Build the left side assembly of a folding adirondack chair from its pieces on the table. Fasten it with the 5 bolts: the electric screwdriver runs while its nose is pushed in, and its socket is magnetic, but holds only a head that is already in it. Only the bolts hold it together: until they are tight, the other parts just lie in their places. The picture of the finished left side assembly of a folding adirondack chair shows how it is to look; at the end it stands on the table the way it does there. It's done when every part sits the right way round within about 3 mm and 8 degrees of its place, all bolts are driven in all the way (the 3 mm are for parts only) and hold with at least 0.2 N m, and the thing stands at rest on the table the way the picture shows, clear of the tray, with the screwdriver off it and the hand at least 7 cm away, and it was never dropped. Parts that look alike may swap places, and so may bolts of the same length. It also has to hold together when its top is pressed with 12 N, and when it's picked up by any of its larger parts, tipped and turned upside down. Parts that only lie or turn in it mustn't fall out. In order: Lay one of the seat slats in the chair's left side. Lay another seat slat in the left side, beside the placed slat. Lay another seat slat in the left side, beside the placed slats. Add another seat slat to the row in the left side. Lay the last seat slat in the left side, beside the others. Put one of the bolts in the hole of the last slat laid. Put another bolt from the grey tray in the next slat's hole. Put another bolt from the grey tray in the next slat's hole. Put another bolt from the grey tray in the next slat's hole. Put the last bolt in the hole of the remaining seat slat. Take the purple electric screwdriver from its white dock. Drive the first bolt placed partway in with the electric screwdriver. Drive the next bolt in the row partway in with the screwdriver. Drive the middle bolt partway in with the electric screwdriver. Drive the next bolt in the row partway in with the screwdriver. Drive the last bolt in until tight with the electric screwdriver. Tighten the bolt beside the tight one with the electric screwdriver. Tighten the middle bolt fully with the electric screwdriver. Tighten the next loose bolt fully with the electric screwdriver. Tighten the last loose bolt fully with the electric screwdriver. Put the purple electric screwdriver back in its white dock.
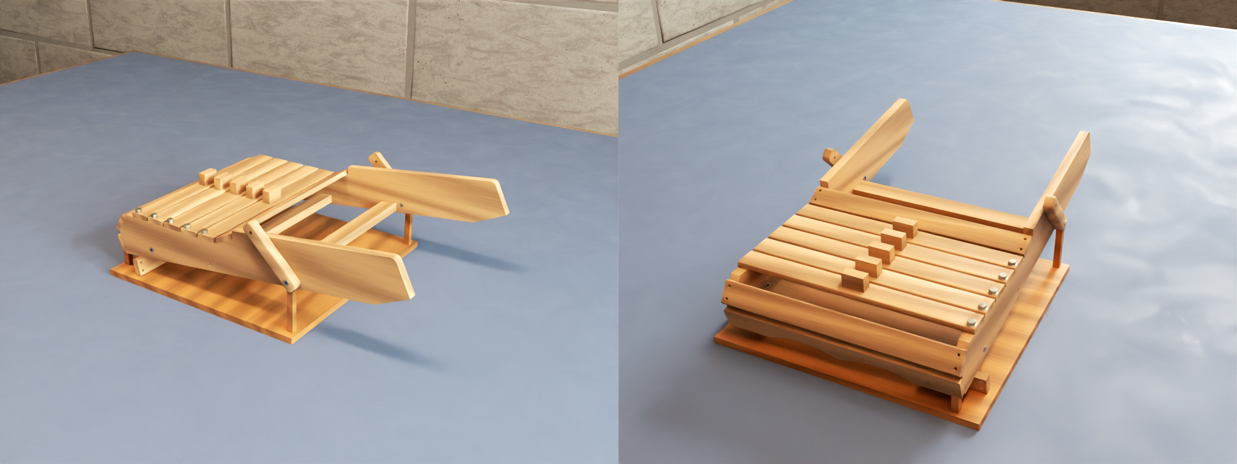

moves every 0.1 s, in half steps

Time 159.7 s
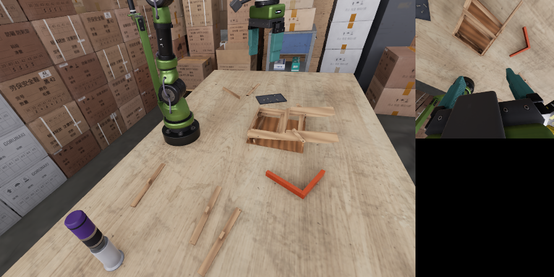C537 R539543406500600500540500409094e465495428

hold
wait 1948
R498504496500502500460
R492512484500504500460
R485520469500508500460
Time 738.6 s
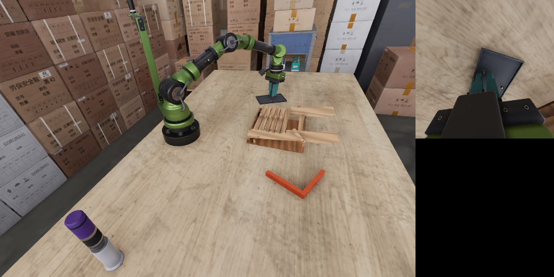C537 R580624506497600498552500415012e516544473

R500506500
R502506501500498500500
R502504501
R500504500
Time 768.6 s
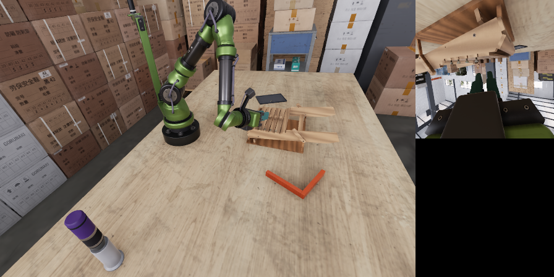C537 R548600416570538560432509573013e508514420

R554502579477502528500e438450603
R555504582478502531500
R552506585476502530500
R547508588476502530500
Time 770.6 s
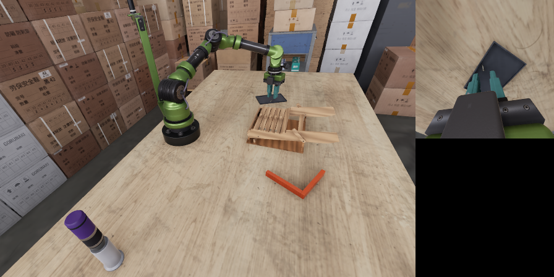C537 R577621494503600503428500569025e501542487

R500514500
R498510499
R498506499
hold
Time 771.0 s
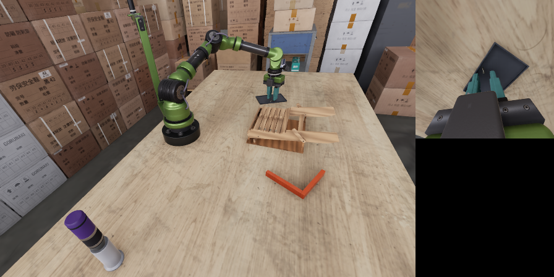C537 R577623494503600503428500569025e501543488

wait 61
R500500500500500500486
hold
hold
hold
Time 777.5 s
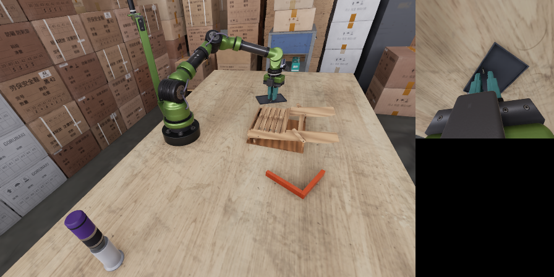C537 R577623494503600503428500569011e501543488

hold
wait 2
R500502500
R503504500
R503506500
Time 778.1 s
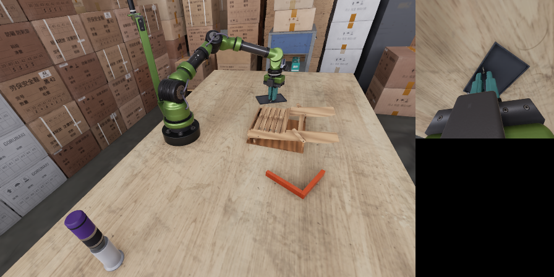C537 R577624494503600503428500569011e501544488

R500506500
R500506500
R500506500
R497506500500494500500
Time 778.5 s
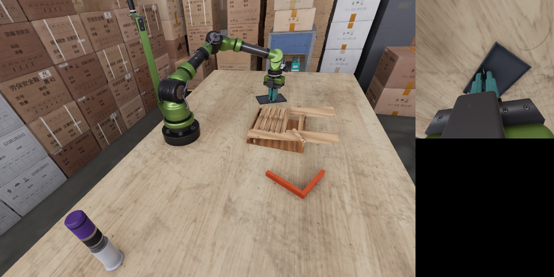C537 R577625494503600503428500569011e502544488

R493506503500482500500
R494502505500474500500
R495498504500472500500
R498498503500480500500
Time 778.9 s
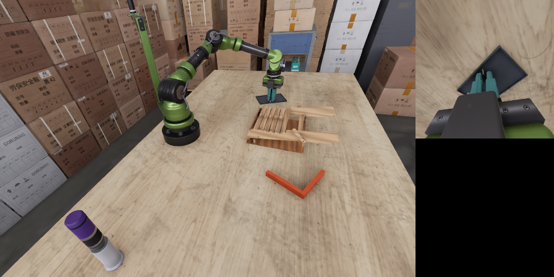C537 R576625495502600503416500555011e501543487

R499498502500492500503
R499496502500498500500
R500494500500500500514
R500494500
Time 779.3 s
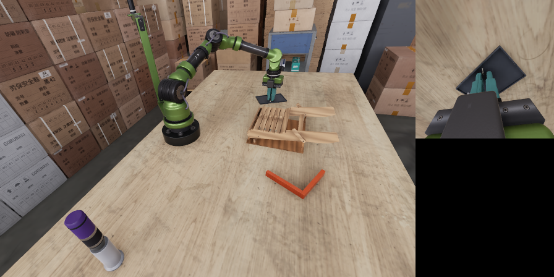C537 R576624495502600503415500553018e501542487

R502492501
hold
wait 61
R500500500500500500487
hold
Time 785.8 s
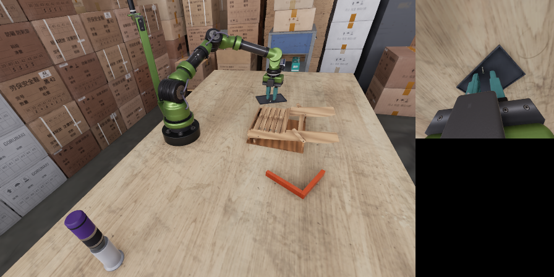C537 R576624495502600503415500553025e501542487

hold
hold
hold
R501500498504502498500
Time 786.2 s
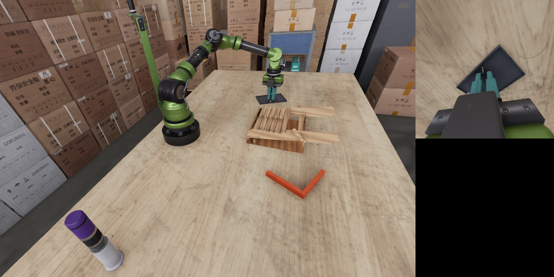C537 R576624495502600503415500553012e501542487

R502500497509506494500
R501500498513508492500
R501500498511508491500
R500502500509506494500e490494503
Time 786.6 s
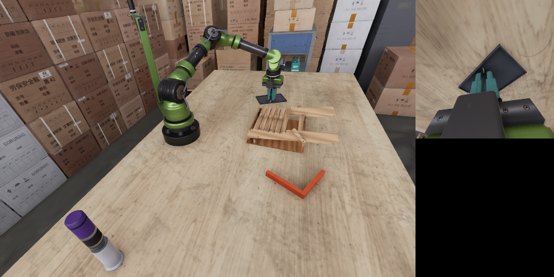C537 R576624494507599510418500557012e499539486

R502504501508504496500
R502508501
R500508500501502498500
hold
